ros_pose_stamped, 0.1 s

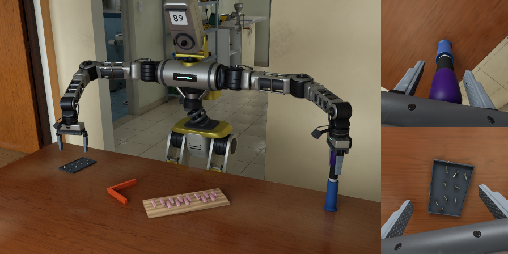R 417 -414 99, 0 0 -100, 25 -97 0, 110. L 312 699 168, 1 -1 -100, -91 -42 0, 66. Base. Camera 1817 891 829, -84 -43 -33, -45 89 -2
right_pose: {position: {x: 0.4172, y: -0.4144, z: 0.0993}, orientation: {x: -0.992, y: -0.125, z: -0.002, w: 0.001}}
right_gripper: {position: 0.1098}
left_pose: {position: {x: 0.3121, y: 0.6990, z: 0.1684}, orientation: {x: 0.842, y: -0.539, z: 0.005, w: 0.002}}
left_gripper: {position: 0.0659}
base: {forward: 0.0000, left: 0.0000, turn_left: 0.000}

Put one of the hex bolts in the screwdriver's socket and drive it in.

right_pose: {position: {x: 0.4173, y: -0.4140, z: 0.0994}, orientation: {x: -0.992, y: -0.125, z: -0.002, w: 0.001}}
right_gripper: {position: 0.1100}
left_pose: {position: {x: 0.3122, y: 0.6990, z: 0.1664}, orientation: {x: 0.842, y: -0.539, z: 0.002, w: 0.004}}
left_gripper: {position: 0.0259}
base: {forward: -0.0002, left: 0.0000, turn_left: 0.000}
